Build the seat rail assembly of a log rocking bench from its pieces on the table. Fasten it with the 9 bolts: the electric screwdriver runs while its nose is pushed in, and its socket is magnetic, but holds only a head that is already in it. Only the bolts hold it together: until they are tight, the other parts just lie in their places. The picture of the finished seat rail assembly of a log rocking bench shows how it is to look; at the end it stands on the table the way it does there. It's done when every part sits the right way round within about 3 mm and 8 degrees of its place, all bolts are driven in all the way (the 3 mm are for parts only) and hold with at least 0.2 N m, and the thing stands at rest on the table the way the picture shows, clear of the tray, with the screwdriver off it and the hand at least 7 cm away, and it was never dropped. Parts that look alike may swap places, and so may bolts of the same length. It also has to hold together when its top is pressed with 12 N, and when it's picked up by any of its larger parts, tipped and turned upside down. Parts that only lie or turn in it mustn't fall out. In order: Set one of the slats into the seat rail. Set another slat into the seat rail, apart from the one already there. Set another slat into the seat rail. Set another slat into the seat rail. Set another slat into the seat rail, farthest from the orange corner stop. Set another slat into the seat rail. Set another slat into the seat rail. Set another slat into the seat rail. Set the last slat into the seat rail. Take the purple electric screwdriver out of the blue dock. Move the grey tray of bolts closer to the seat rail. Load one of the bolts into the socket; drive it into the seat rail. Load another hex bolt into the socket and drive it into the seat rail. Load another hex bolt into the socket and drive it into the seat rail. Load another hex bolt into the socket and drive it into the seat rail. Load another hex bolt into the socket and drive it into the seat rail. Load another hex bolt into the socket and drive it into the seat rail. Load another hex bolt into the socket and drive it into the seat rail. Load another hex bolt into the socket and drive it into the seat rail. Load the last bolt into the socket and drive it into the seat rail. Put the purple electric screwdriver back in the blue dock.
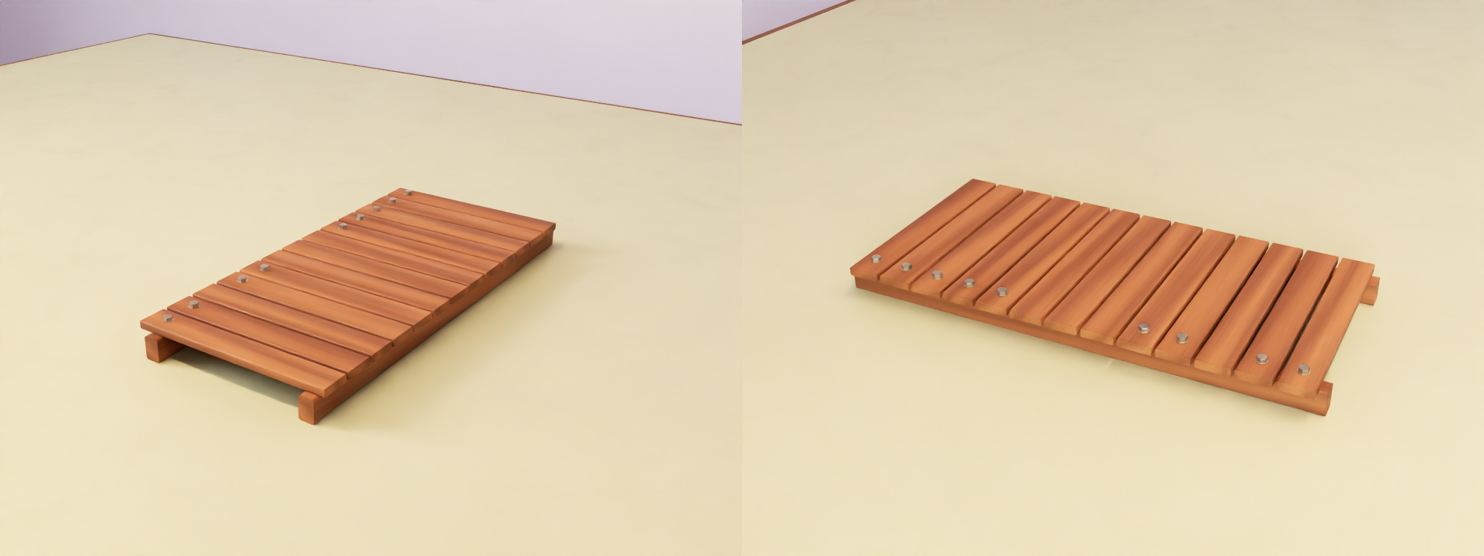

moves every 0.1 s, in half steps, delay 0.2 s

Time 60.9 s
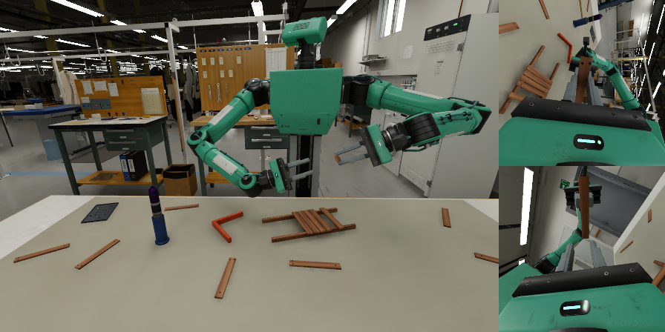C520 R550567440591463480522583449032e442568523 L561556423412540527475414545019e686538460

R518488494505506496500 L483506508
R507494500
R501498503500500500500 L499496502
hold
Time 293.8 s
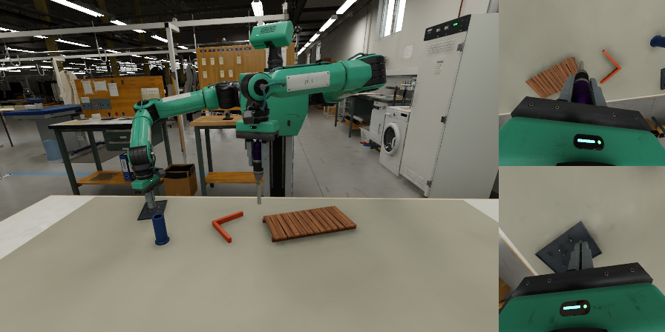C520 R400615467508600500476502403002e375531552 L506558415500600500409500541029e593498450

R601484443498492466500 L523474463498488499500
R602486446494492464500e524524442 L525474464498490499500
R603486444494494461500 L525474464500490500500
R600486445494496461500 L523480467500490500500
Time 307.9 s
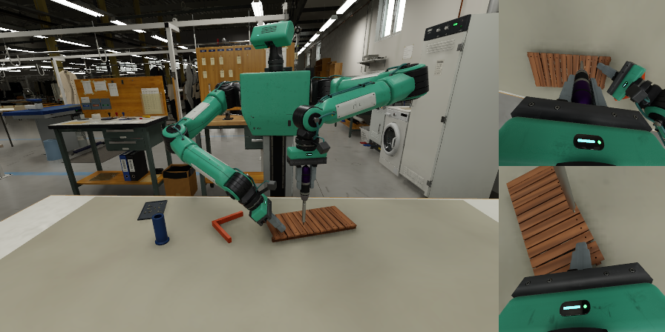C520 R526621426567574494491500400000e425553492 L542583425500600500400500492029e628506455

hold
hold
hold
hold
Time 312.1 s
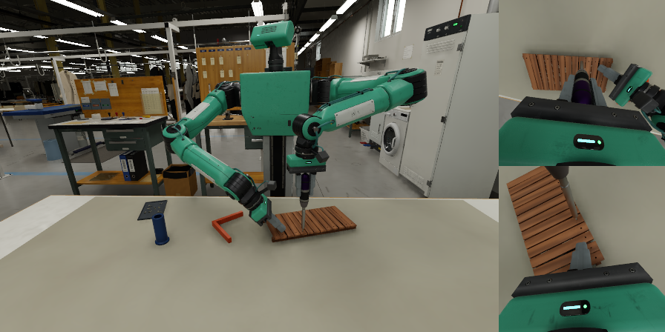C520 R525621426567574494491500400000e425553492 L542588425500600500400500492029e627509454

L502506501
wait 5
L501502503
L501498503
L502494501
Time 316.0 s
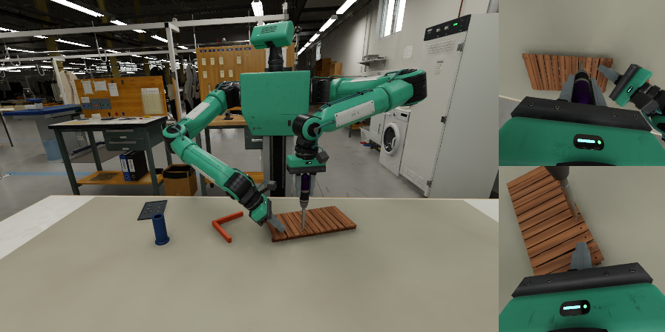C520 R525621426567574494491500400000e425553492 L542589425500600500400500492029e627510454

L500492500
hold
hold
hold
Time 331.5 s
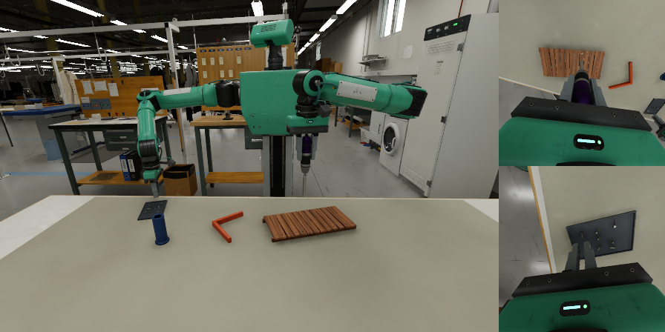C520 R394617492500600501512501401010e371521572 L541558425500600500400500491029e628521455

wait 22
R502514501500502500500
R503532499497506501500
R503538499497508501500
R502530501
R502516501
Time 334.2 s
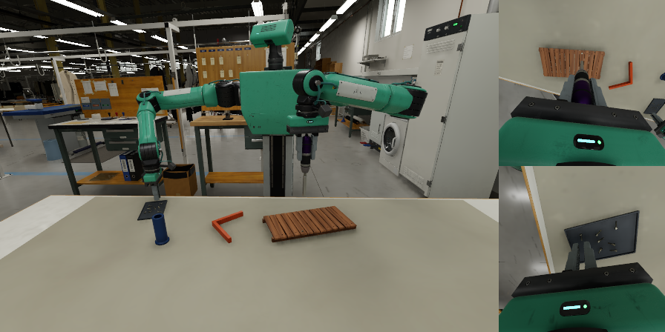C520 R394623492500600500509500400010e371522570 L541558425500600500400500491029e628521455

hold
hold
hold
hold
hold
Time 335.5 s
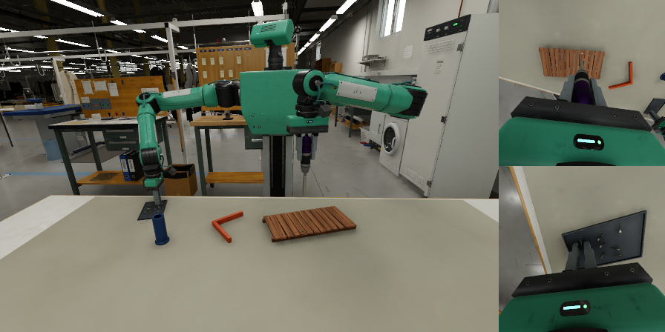C520 R394627492500600500507500400010e372524569 L541558425500600500400500491029e628521455

hold
R502496501500500500497
hold
R502498501500500500504
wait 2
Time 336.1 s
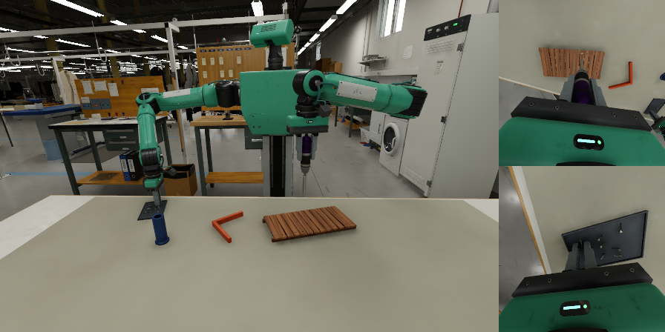C520 R394627492500600500507500400005e372524569 L541558425500600500400500491029e628521455

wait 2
R503496502
R508498503
R509498501
R509498501
R506498501
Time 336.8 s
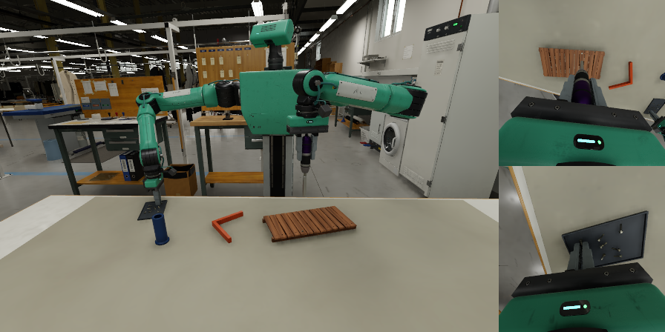C520 R395627492500600500507500400004e372524569 L541558425500600500400500491029e628521455

hold
R503500502
R503502502
R502502501
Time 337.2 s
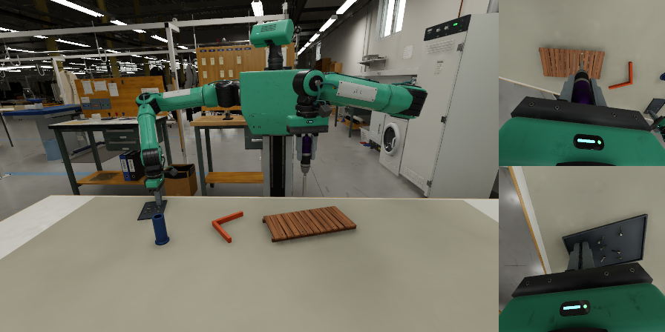C520 R395627492500600500507500400004e372524568 L541558425500600500400500491029e628521455

R502498501
hold
hold
hold
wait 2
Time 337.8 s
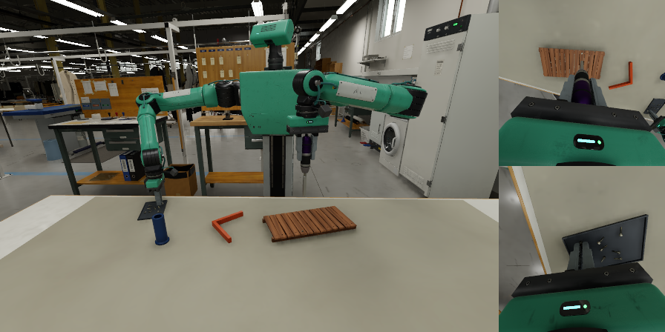C520 R396627492500600500507500400004e372524568 L541558425500600500400500491029e628521455

hold
R502498501500500500497
hold
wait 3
R502498501499500502504
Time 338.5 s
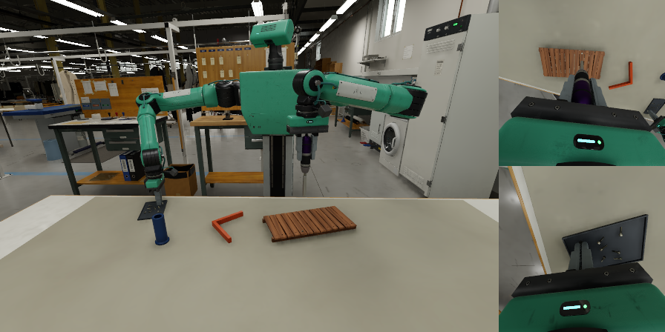C520 R396627492500600500507500400002e372524568 L541558425500600500400500491029e628521455

hold
hold
hold
hold
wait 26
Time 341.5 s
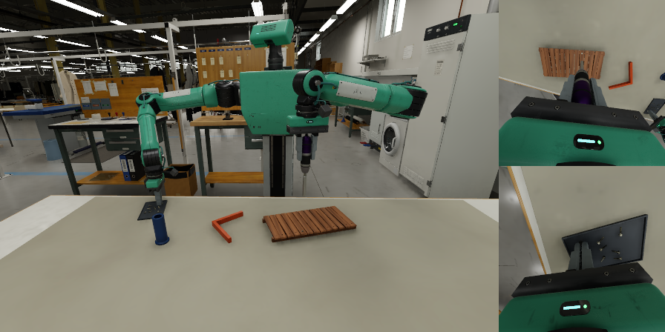C520 R396627492500600499507500400002e372524568 L541558425500600500400500491029e628521455

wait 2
R501488503 L499496502
R501468503 L491494499
R508444498502500497500 L483492497500502500500
R521428489504500490500 L479492496
R537426478508500484500 L475492494500502500500
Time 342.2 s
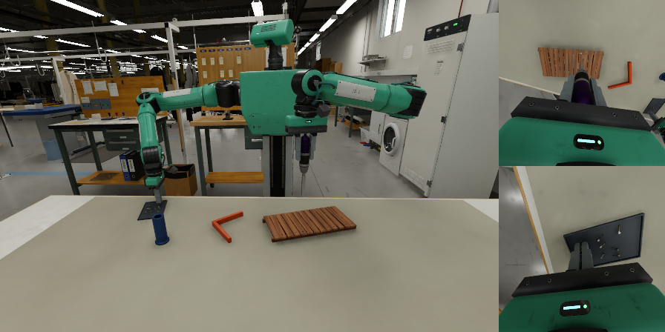C520 R396621492501600500507500400002e371522571 L539558425500600500400500492029e626521454

R556432462508500479500 L470490491499504502500
R574444449509500475500 L467488489499504502500
R583452443508502472500 L462488488500504500500
R585458440507502469500e510504424 L457488490500506500500
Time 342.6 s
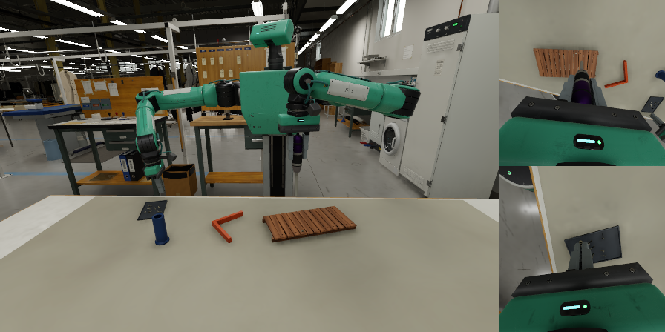C520 R407608484515599505507504400002e372522565 L533556423500600500400500494029e619520452

R588460437507502466500 L454486490500508500500
R588464437506502464500 L455486489499506502500
R590468438504502463500 L455486486497506501500e449484492
R591472437503504462500 L455486486497508501500
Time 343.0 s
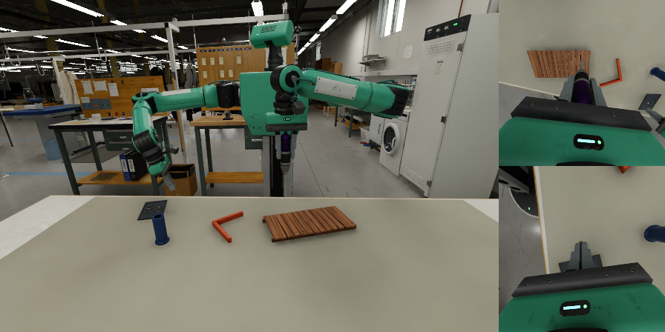C520 R425600471538592511507508401002e374523550 L523554420500600501400500499029e609519450

R590474438503506462500e525524433 L454484488500508500500
R591476437501506461500 L454486490500506500500
R591480437498506461500 L454488490499506502500
R589484436498508461500 L455490489499506502500
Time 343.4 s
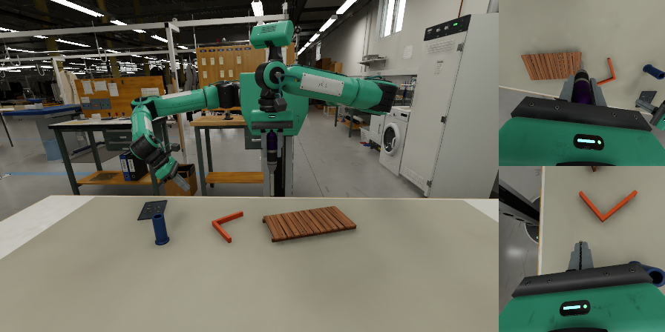C520 R443594457563577511507509401002e379528536 L512552417501600500400501504029e598515449

R589482433496508460500 L458486488500506500500
R588486430495510462500e544548440 L460488492500506500500
R585494428495510462500 L465494492
R580504425494512464500 L471498494499502502500
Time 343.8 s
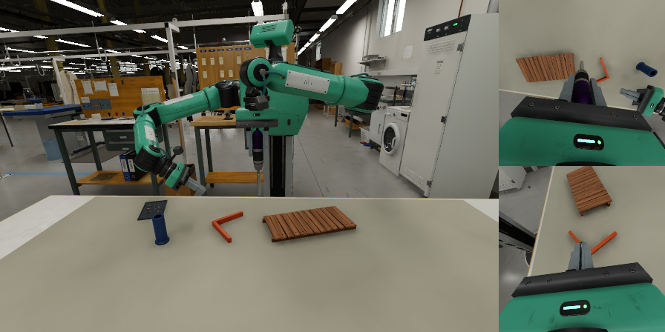C520 R460592444580559507504506400002e384535528 L504550414500600500400500508029e590514449

R575516424495512466500 L478506493499502502500
R571522424494512468500 L486510496
R568528425495512471500 L496514500
R570526433494512475500 L501510503
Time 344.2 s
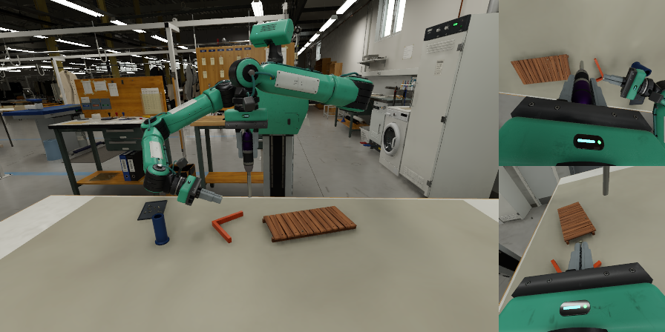C520 R478594426594533498497503400002e400551513 L497552412500600500400500510029e582513449

R573516447495510478500e573544458
R569504465495508485500
R557496484
R543492496498502499500
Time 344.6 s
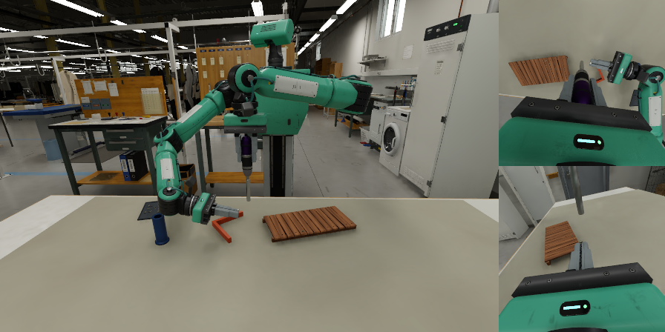C520 R492598414598517491491500400002e414561505 L497554412500600500400500510029e582514449

R521496501
R508498503
hold
hold
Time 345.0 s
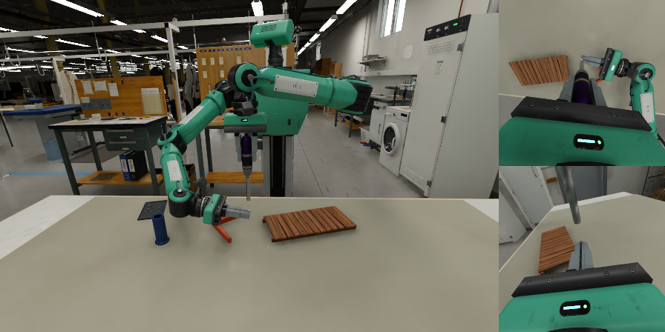C520 R498597413598517490490500401002e416562504 L497553412500600500400500510029e582514449

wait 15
L503504502
L502516504
L504528505
L503530507
L501526506
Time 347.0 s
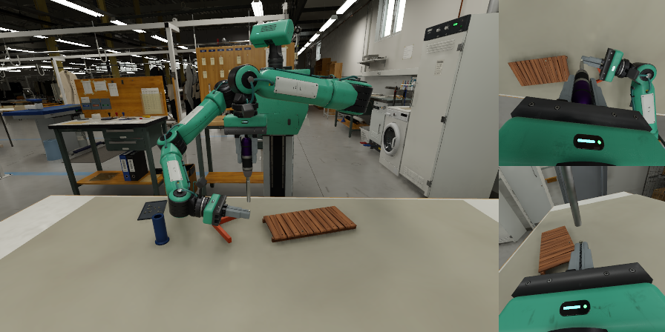C520 R498597413598517490490500401002e416562504 L497556412500600500400500510029e582517449

L502516504
L503508502
L503504502
L502504504
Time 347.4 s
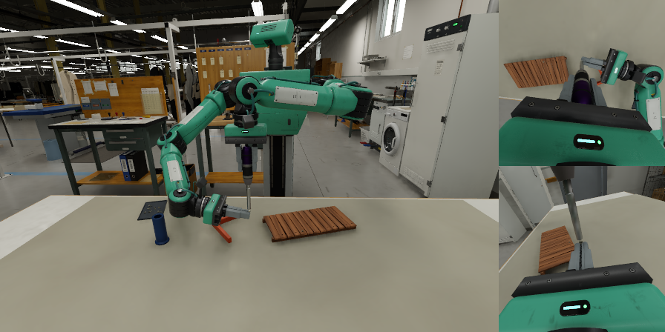C520 R498597413598517490490500401002e416562504 L497562413500600500400500510029e583519449

L501502503
L502502501
hold
hold
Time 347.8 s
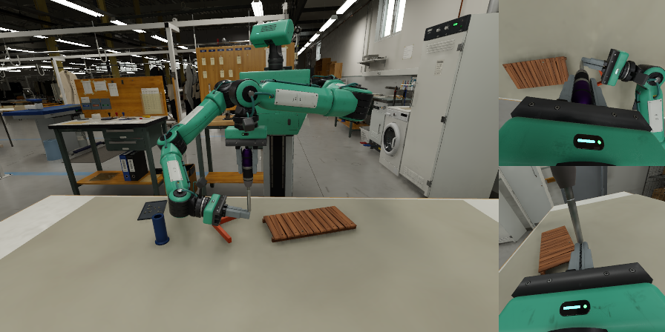C520 R498597413598517490490500401002e416562504 L497563413500600500400500510029e583520449

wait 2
R502494501501500498500
hold
L505498503
L505500503500502500500
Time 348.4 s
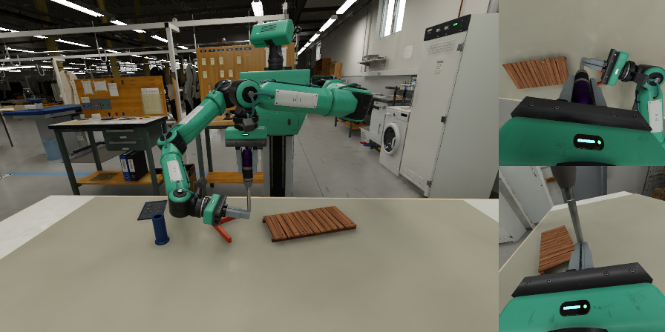C520 R498597413598517490490501401002e416562504 L497563413500600500400500510029e583520449

L502500504501510498500
R501496503 L498500503501518498500
L500500504501528498500
L505500503500538500500e497496501
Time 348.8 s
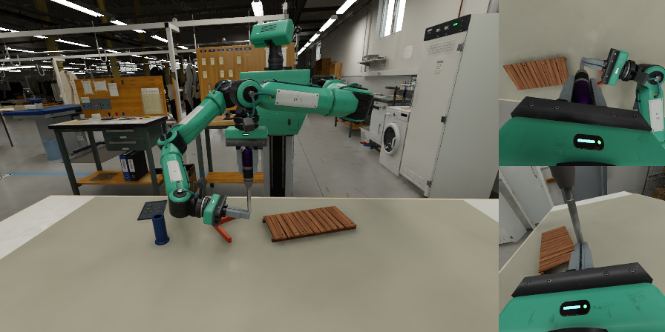C520 R498597413598517490490501401002e416562504 L497563413500600500401500514029e583520449

Re508500495 L503500502500554500500
L500500500500570500500e487494502
Re502510497 L497502501501584498500
L500494500500592500500e496490500
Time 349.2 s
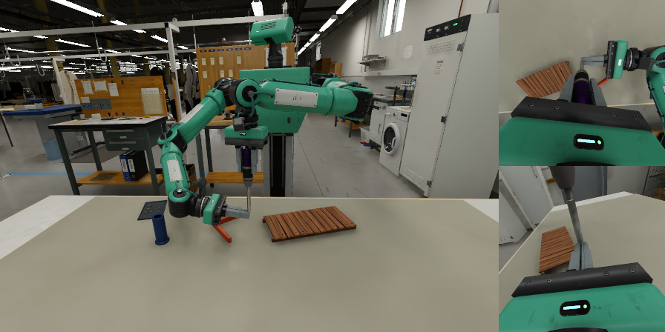C520 R498598413598517490490501401001e416561504 L497563413500600500411500546029e582520449

Re502510497 L501504506499594502500
L502494501499578502500
L502496504498514499500
L504502505500448500500
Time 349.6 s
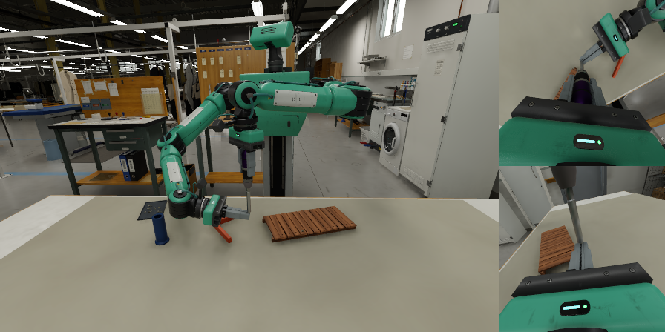C520 R497597412598516490489501401001e416561504 L497563412500600501458500591029e582516449

L503498502500416500500
L503496502500406500500
L503496502500404500500
L503498502500406500500
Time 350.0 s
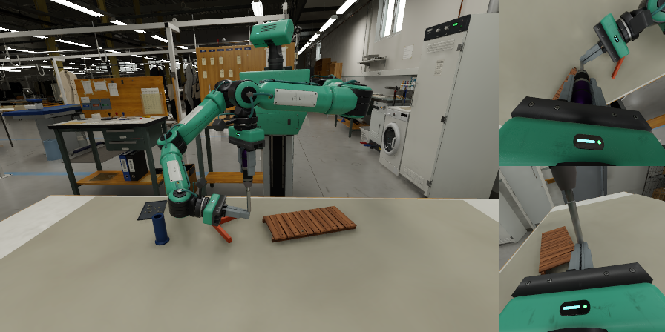C520 R497597413598516490490501401001e416562504 L497563413500600500429500570029e583518449

L503498502500416500500
L503498502500432500500e497502501
L502498504500472500500
L502498504500504500500
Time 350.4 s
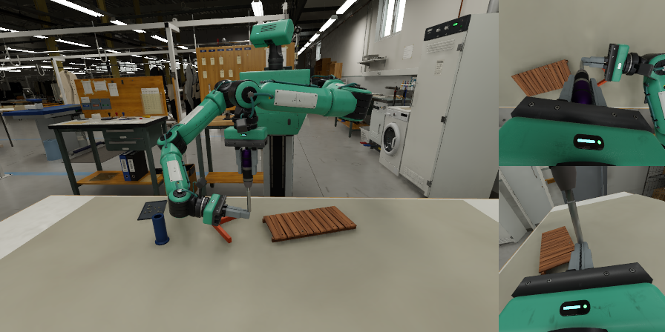C520 R497597413598516490490501401002e416562504 L497563413500600500401500513029e583520449

hold
L503498502500504500500
hold
hold
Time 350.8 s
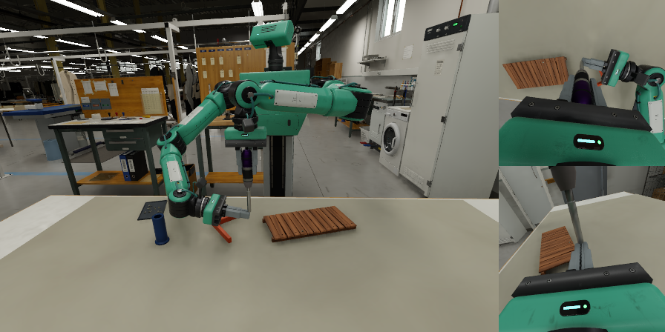C520 R497597413598517490490501401001e416562504 L497563413500600500400500510029e583520449

hold
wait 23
R502498501500500500514
R502498501500500500509
R502498504
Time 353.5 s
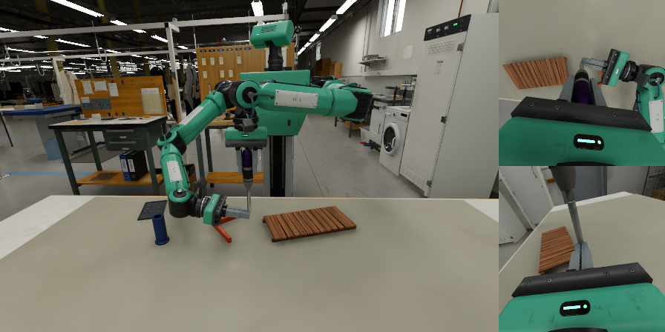C520 R498597413598517490490501401003e416562504 L497563413500600500401500510029e583520449

R502498504 L501494503
hold
hold
R498496503
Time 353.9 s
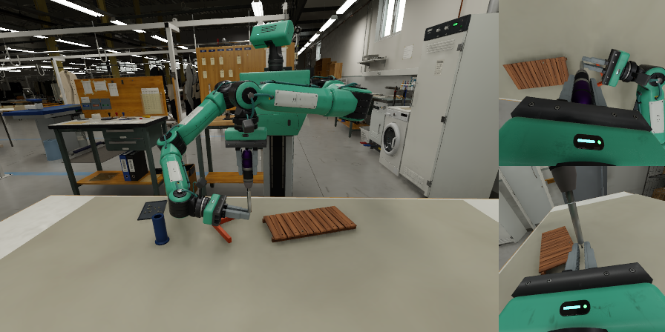C520 R498597413598516490490501401010e416562504 L497563413500600500401500510029e583520449

R488496504
R474492505
R458490507
R448488508 L505492503
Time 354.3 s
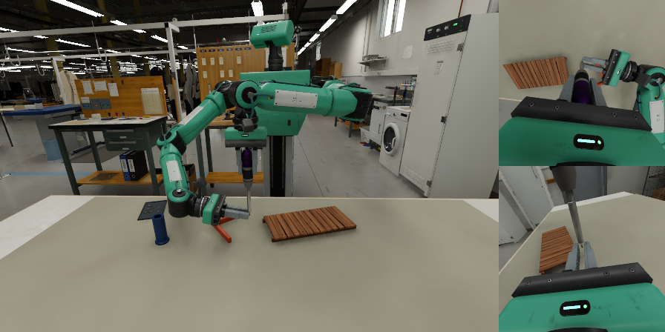C520 R496597413598516490490501401010e414562505 L497563413500600500401500510029e583520449

R448488508 L508484505
R472494511501498506497 L519484507
R510506518504494512497 L531492510
R547518527510492522497e507472481 L545504514
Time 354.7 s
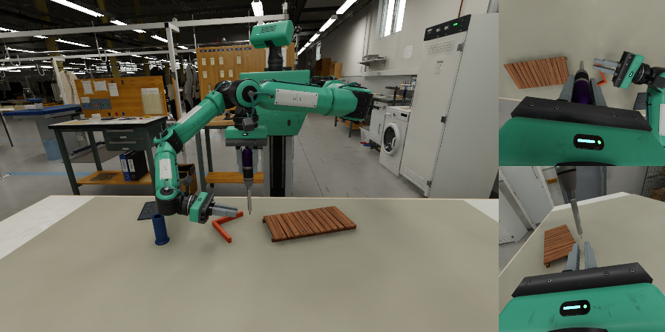C520 R485595414598517490490501401010e410560507 L498562413500600500401500510029e584519449

R568528535516488536500 L553512517
R579534540516488546500 L557516519
R583542545511492554500 L560520521
R583542545504498554500 L561518519
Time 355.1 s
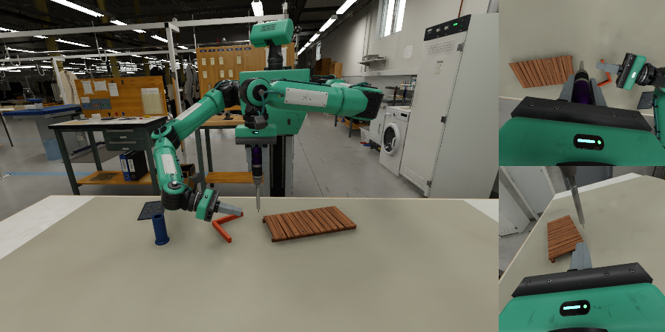C520 R495600420593536499496508400000e411552503 L507563416500600500401500510029e596521449

R580542542494502551500 L563520520
R569544536489504540500 L561520519
R555548525488506528500 L559522518
R536548518491506515500 L557524519501498498500
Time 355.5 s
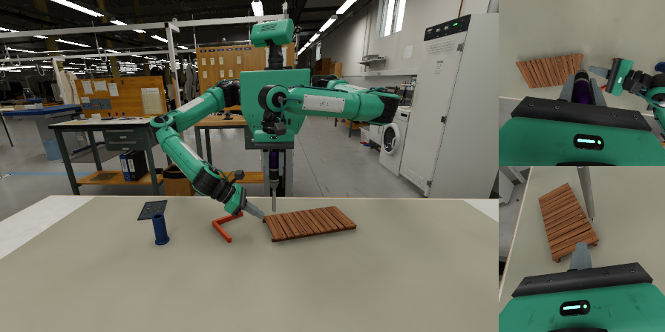C520 R512609428574567500494507400000e415539494 L520568419500600500401500510029e609525450

R515542509e522506488 L555526518e551510513
R502530504498500503500 L546528517
R499518502499500502500 L535532515
R499510502 L521532511
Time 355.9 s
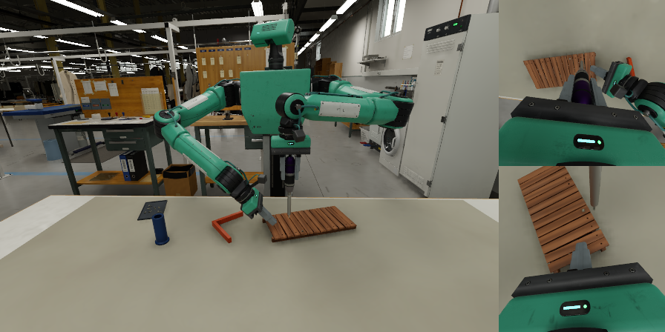C520 R518619431567574494490501400000e419538491 L532574423500600500400501509029e621528453

R499508502 L511532505
R499506502 L502528504
R501508503 L499520502
L499512502
